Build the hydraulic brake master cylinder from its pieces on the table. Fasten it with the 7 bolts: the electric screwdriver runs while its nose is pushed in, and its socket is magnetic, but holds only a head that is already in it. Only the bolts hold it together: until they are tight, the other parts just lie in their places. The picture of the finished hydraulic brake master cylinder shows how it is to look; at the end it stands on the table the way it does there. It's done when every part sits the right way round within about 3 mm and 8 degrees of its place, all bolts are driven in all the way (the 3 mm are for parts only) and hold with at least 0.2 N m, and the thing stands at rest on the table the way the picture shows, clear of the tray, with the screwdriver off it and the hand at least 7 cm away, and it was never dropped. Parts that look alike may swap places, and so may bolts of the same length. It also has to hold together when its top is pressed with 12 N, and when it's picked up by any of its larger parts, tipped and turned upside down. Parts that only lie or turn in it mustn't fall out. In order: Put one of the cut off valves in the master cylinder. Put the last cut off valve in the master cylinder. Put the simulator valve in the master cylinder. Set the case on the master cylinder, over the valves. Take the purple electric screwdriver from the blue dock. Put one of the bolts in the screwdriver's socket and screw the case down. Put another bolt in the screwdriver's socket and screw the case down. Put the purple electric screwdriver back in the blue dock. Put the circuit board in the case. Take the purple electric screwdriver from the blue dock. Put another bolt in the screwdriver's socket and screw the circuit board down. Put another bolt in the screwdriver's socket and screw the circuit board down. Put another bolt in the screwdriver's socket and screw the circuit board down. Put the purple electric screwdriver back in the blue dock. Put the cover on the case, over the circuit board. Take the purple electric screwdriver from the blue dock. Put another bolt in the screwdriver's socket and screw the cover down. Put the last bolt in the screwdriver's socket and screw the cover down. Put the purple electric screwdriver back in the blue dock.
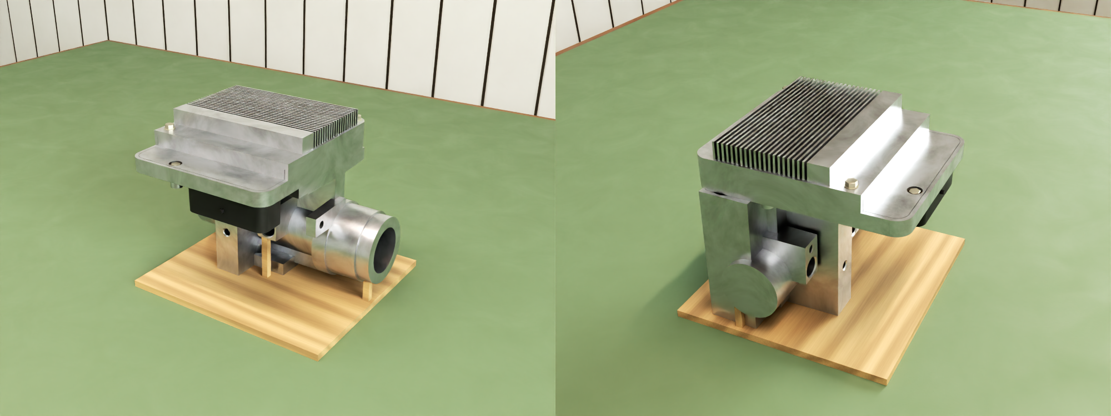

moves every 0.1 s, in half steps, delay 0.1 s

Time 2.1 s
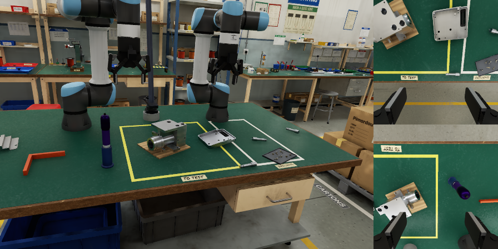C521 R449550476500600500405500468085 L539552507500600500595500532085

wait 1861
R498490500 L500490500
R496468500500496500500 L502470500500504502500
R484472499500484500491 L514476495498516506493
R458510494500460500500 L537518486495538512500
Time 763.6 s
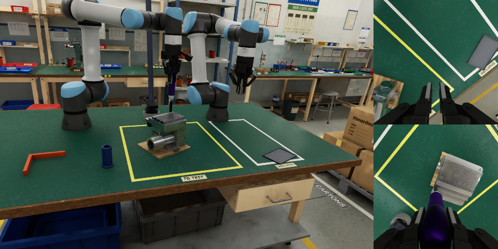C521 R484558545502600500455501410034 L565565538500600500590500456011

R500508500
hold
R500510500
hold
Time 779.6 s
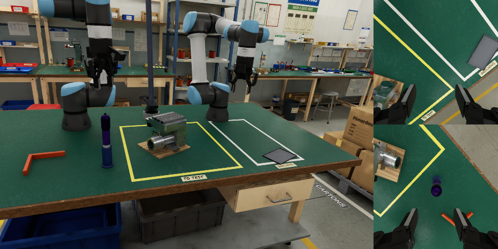C521 R427553473503600500455501410056 L565565538500600500590500456060

hold
hold
hold
hold
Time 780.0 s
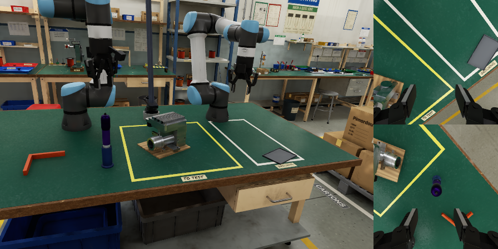C521 R427553473503600500455501410056 L565565538500600500590500456060

done
